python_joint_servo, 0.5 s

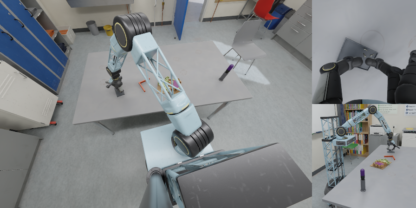R joints -20 53 11 94 -6 22 -2, 722 387 31, 12 18 -98, 82 54 20, 5, tips 0 -15 157, 30 125 157, 0 13 160, -30 124 158. Torso joints 510. Base. Camera 3 186 883, 47 -13 -88, -26 -96 0
arm.servo_j([-0.357, 0.922, 0.188, 1.643, -0.103, 0.392, -0.041])
arm.gripper.move(0.005)
arm.move_thumb(0.000, -0.015, 0.157)
arm.move_index(0.030, 0.125, 0.157)
arm.move_middle(0.000, 0.013, 0.160)
arm.move_ring(-0.030, 0.124, 0.158)
torso.move(0.510)
base.move(0.000, 0.000, 0.000)

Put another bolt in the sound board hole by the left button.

arm.servo_j([-0.303, 0.965, 0.279, 1.583, -0.267, 0.463, -0.346])
arm.move_index(0.030, 0.124, 0.157)
arm.move_ring(-0.030, 0.125, 0.157)
